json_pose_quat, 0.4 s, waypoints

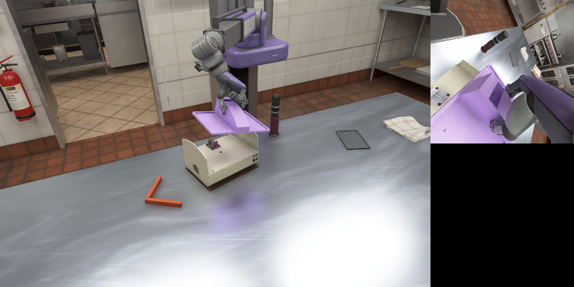R 672 -368 256, 35 -20 -92, -6 97 -23, 38, tips 15 18 122, 24 70 123, 6 72 123, -8 28 64, -16 31 57. Base. Camera 1529 -724 711, -80 27 -53, 35 93 -6
{"arm": {"position": [0.672, -0.368, 0.256], "rotation": [0.174, -0.052, 0.977, -0.110], "gripper": 0.038, "thumb": [0.015, 0.018, 0.122], "index": [0.024, 0.070, 0.123], "middle": [0.006, 0.072, 0.123], "ring": [-0.008, 0.028, 0.064], "little": [-0.016, 0.031, 0.057]}, "base": [0.000, 0.000, 0.000]}

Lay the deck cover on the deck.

{"arm": {"position": [0.633, -0.405, 0.254], "rotation": [0.168, -0.134, 0.970, -0.111], "gripper": 0.023, "thumb": [0.017, 0.042, 0.116], "index": [0.023, 0.061, 0.122], "middle": [0.006, 0.058, 0.118], "ring": [-0.008, 0.028, 0.063]}}
